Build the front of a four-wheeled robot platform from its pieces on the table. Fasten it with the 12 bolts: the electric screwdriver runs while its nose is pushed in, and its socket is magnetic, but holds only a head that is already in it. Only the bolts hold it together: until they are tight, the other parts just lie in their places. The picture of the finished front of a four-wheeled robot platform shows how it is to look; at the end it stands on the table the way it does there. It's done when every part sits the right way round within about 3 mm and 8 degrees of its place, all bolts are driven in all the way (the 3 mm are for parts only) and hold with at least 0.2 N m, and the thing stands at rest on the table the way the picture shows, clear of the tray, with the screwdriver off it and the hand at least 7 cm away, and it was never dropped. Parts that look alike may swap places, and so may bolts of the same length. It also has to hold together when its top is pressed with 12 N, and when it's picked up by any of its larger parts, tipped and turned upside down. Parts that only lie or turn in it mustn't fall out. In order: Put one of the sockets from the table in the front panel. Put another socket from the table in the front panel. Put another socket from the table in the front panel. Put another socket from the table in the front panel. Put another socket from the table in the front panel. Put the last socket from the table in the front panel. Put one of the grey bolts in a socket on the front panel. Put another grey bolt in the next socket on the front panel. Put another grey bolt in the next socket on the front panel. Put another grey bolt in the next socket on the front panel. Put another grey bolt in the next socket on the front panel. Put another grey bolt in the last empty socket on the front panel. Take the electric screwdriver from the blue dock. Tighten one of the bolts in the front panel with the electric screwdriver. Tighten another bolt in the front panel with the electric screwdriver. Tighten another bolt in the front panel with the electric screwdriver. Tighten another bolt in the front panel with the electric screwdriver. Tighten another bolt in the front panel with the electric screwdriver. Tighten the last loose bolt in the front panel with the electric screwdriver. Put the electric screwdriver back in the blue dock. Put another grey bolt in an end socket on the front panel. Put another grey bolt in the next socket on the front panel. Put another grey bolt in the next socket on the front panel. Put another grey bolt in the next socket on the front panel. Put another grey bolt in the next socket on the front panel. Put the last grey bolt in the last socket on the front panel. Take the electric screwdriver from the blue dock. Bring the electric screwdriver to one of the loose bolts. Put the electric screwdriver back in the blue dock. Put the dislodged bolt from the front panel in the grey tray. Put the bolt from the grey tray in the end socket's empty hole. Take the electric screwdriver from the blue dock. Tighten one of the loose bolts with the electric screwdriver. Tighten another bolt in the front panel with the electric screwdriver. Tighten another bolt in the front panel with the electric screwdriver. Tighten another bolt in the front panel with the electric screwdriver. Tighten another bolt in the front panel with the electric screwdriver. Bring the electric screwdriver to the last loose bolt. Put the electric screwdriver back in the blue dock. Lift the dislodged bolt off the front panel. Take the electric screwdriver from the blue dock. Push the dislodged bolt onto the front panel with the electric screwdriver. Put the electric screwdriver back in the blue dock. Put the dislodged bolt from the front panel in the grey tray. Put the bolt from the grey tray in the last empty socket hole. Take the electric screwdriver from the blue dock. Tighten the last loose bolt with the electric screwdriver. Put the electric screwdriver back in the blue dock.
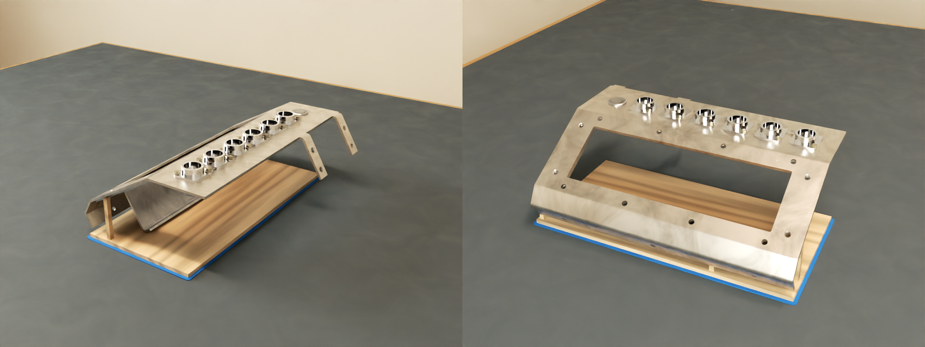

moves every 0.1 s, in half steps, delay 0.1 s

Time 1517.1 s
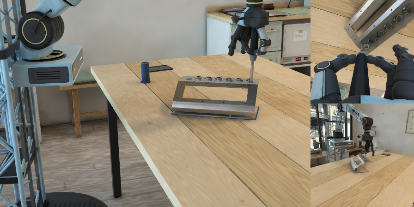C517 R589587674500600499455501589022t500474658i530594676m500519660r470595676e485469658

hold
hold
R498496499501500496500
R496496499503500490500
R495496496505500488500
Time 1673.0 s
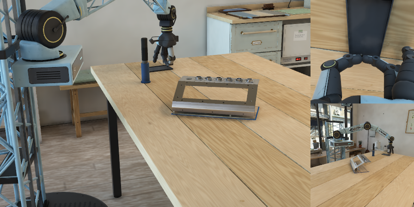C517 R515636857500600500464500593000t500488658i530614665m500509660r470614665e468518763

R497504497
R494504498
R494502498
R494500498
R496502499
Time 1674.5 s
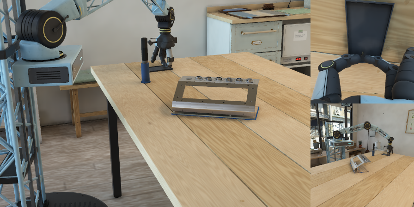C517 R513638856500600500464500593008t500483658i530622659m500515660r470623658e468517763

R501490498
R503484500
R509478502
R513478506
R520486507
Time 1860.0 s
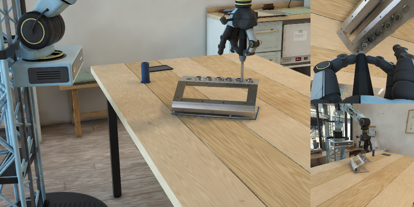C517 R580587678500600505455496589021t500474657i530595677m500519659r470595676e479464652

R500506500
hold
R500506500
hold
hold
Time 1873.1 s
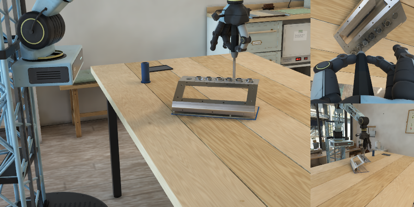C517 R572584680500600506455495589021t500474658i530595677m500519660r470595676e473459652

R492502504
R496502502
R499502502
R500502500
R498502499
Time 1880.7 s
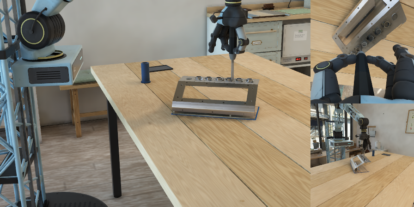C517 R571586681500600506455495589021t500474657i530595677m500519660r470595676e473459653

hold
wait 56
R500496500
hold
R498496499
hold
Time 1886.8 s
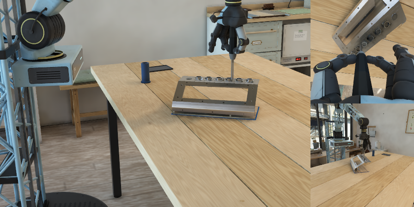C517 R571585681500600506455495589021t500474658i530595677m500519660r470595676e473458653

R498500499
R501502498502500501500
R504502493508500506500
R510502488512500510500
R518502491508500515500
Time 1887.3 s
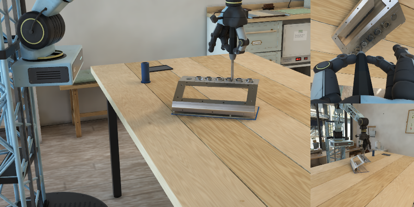C517 R571586681498600508455492589021t500474658i530595677m500519660r470595676e474459651

R519502503499498517500
R513502513490498512500
R504502517485500506500
R496500517483500499500
R493502518482498493500
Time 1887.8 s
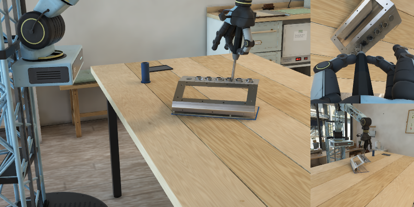C517 R574586681488599506456489589021t500474657i530595677m500519660r470595676e481466653

R489502517486498488500
R485500511489498485500
R482502506493500484500
R482502503497500482500
R481502497501498483500
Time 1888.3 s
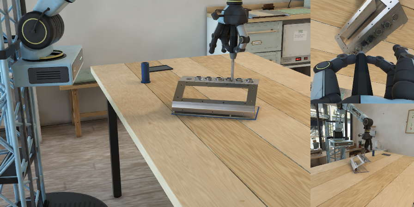C517 R571586684498600494455505589021t500474657i530595677m500519659r470595676e476460660

R482502493506498484500m500480489
R486502488512498486500
R489500485513498490500
R491502482517498496500
R497502482518500497500
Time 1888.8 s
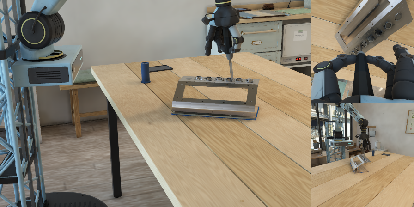C517 R568586682512599500454505589021t500474657i530595677m500519660r470595676e466453657

R503502481519500503500
R507502482518498507500
R513502485515498510500
R515500489513498513500
R518500494509500518500
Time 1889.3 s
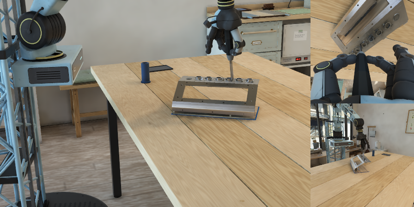C517 R568586678509598515454491588021t500474657i530595677m500519659r470595676e467455646

R520500498503500518500
R519500503499498517500
R518500507494498516500
R517500511490498515500
R511500515487500510500
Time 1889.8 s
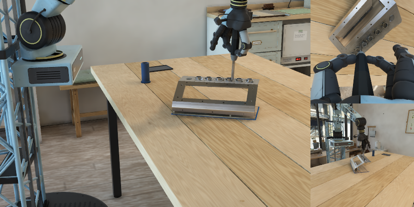C517 R572586678494598517455482588021t500474658i530595677m500518660r470595676e476463644

R499500517484500500500
R487498515485500490500
R481500507493500484500
R482502500498500483500
R488502498
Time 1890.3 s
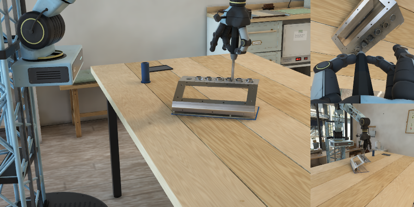C517 R572586681496600506455493589021t500474657i530595677m500519660r470595676e476461651

hold
R500502500
hold
hold
hold
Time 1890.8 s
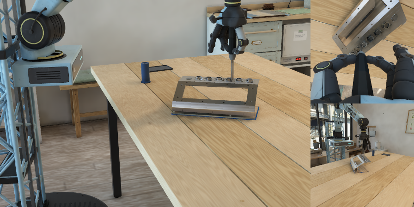C517 R570586681500600506455495589021t500474658i530595677m500518659r470595676e473459651

hold
hold
hold
hold
hold
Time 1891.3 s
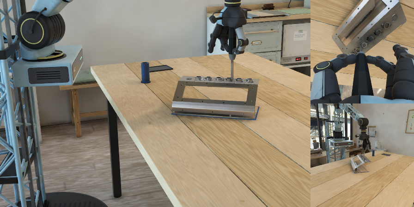C517 R570586681500600506455495589021t500474657i530595677m500518659r470595676e473459651

hold
hold
hold
hold
hold
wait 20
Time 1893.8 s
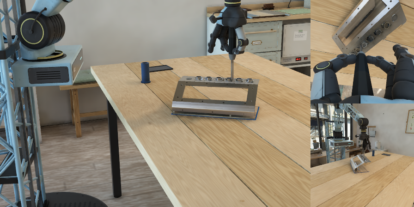C517 R570586681500600506455495589021t500474658i530595677m500518659r470595676e473459651

hold
hold
hold
hold
hold
hold
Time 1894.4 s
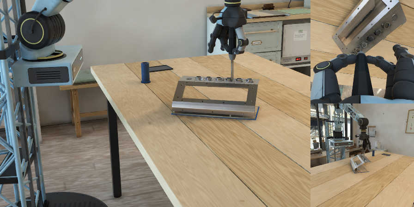C517 R570586681500600506455495589021t500474657i530595677m500518659r470595676e473459651

hold
hold
hold
hold
hold
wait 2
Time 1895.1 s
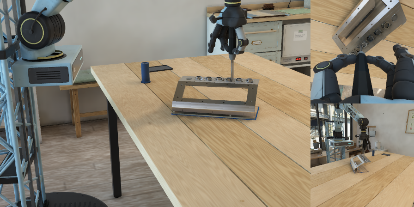C517 R570586681500600506455495589021t500474657i530595677m500518659r470595676e473459651

hold
hold
hold
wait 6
R500502503
R502500504496500502500
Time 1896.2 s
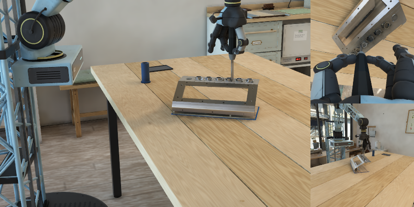C517 R570586681500600506455495589021t500474658i530595677m500518659r470595676e473459651

R505500507493500505500
R508500509494500508500
R511500509492500509500
R512502510490500512500
R515504513488500514500
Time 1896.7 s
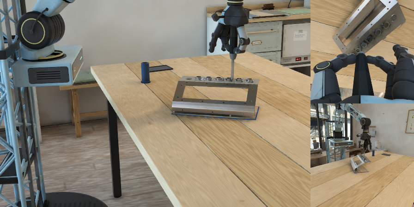C517 R572586682495600501455497589021t500474658i530595677m500518660r470595676e476461655

R515504513487500515500
R514504512487500515500
R514506512488500514500m500480490
R512506510490500512500
R510504506492500509500
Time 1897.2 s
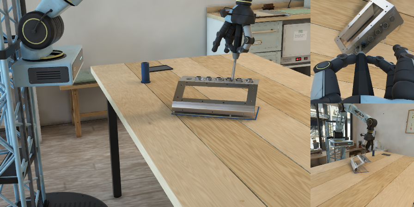C517 R575586685482598490455501589021t500474658i530595677m500519660r470595676e486470662

R509502505492500509500
R506504505492500509500m500480489
R508504506492500506500
R508502506492500506500t500513494
R508502506494500508500
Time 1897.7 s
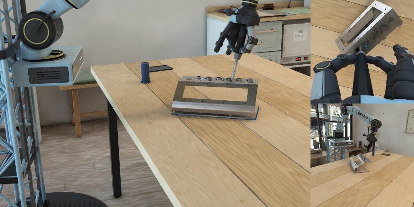C517 R578587687474595483455504589021t500474658i530595677m500519660r470595676e493477667

R508504506494500508500
R506504508492500509500
R506504508492500509500
R508506506494500508500
R506504505494500508500
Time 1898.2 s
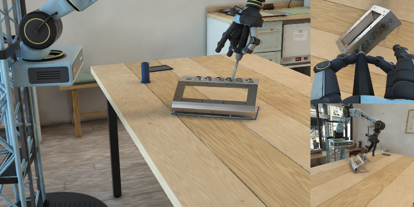C517 R579588689467592477454506589021t500474658i530595677m500519660r470595676e498485672

R506504505494500508500
R509506505492500509500
R507506504494500508500
R503504503
R497498497500500497500
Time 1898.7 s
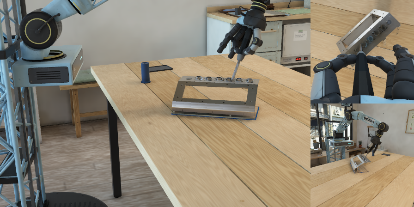C517 R581589690460587472454508588021t500474658i530595677m500519660r470595676e503493677

R492496494502500494500
R489494491508500491500
R489492488509500489500
R485490487512500486500m500480490
R483492489513500485500
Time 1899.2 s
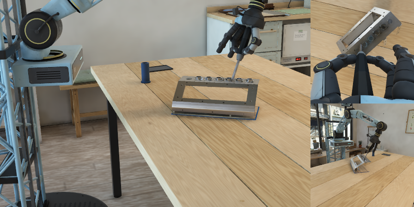C517 R580589689465590475454507589021t500474658i530595677m500519660r470595676e500487673

R483492486513500485500
R482492485514500483500
R482492485517500483500
R480492483517500483500
R482494485514500483500
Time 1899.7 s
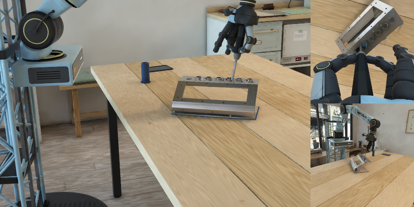C517 R576587685479597487455503589021t500474658i530595677m500519660r470595676e489473664

R482494485514500483500
R482496487513500485500
R485496487512500486500
R488498490510500488500
R489498491509500489500
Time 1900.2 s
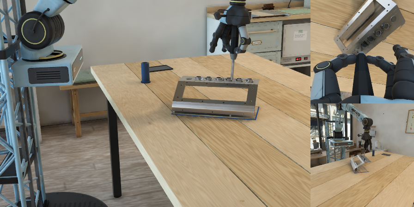C517 R572586682493600498455498589021t500474658i530595677m500519660r470595676e478462656

R491498492506500492500m500480489
R495500496
R498502499503500500500
hold
hold
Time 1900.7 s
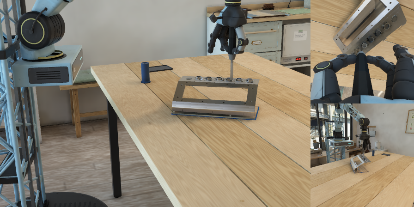C517 R570586681499600504455496589021t500474658i530595677m500519660r470595676e473459653

hold
hold
hold
hold
hold
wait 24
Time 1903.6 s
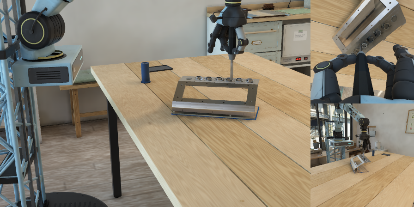C517 R570586681499600504455496589021t500474657i530595677m500519660r470595676e474459653

hold
hold
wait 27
R500500500
R498498499501500498500
R494498501499500494500
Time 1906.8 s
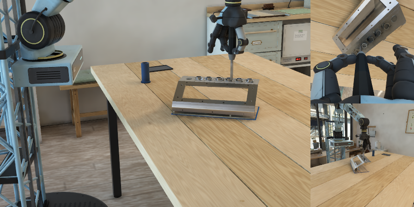C517 R570586681499600504455496589021t500474657i530595677m500519660r470595676e474459653

R486500504496500486500
R482500503500500482500
R481500495507500482500
R490500484512498492500
R500498482516498500500
